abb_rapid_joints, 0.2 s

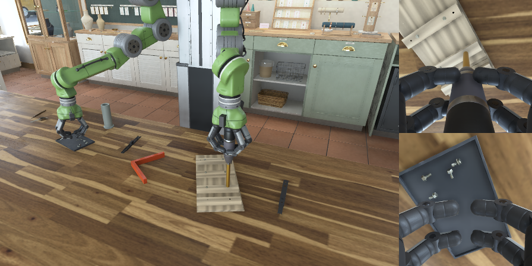R joints 20 -22 82 20 24 -91 42, 463 -351 28, 4 -6 -100, 83 -56 7, 10, tips 18 -13 131, 18 13 131, -18 13 130, -18 -13 130. L joints 21 -8 80 27 42 -123 -73, 504 361 151, -1 1 -100, 9 100 1, 11, tips 19 14 129, 18 -13 129, -18 -7 128, -18 9 129. Torso joints 748. Base. Camera 1195 603 589, -80 -39 -46, -43 90 -1
T_ROB_R: MoveAbsJ [20.2,-21.7,82.4,19.5,24.5,-91.4,41.6], vmax, fine, tool0;
T_ROB_R: g_MoveTo 10.4;
T_ROB_R: Set_thumb [18.4,-13.3,130.8];
T_ROB_R: Set_index [18.4,13.1,130.8];
T_ROB_R: Set_middle [-18.4,12.9,130.5];
T_ROB_R: Set_ring [-18.4,-12.6,130.4];
T_ROB_L: MoveAbsJ [20.7,-7.7,79.7,27.2,42.1,-123.4,-73.1], vmax, fine, tool0;
T_ROB_L: g_MoveTo 10.9;
T_ROB_L: Set_thumb [19.0,14.1,129.3];
T_ROB_L: Set_index [18.4,-12.8,129.0];
T_ROB_L: Set_middle [-18.4,-7.1,127.7];
T_ROB_L: Set_ring [-18.4,9.2,129.0];
Set_torso [747.8];
Set_base [0.0,0.0,0.0];

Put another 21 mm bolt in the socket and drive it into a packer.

T_ROB_R: MoveAbsJ [19.6,-21.0,80.9,20.8,24.4,-92.5,26.1], vmax, fine, tool0;
T_ROB_R: g_MoveTo 10.5;
T_ROB_R: Set_index [18.4,12.6,131.0];
T_ROB_R: Set_middle [-18.4,13.0,130.4];
T_ROB_R: Set_ring [-18.4,-12.7,130.4];
T_ROB_L: MoveAbsJ [20.8,-7.9,79.0,27.5,41.8,-122.5,-73.7], vmax, fine, tool0;
T_ROB_L: g_MoveTo 0.0;
T_ROB_L: Set_thumb [18.9,9.4,128.0];
T_ROB_L: Set_index [18.4,-2.6,124.6];
T_ROB_L: Set_middle [-18.4,-0.3,123.2];
T_ROB_L: Set_ring [-18.4,1.6,124.8];
